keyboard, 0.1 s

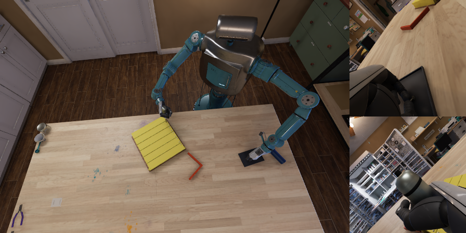R -66 958 495, 89 5 -45, -45 5 -89, 0, tips 35 64 103, 20 38 68, 5 37 67. L 454 1160 254, -5 100 -3, 81 6 58, 0, tips 18 -39 105, 19 -54 106, 6 -43 69. Base. Camera 1157, -5 89 45, 100 6 0

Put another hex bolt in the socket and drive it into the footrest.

L> r1 middle 0 0 1
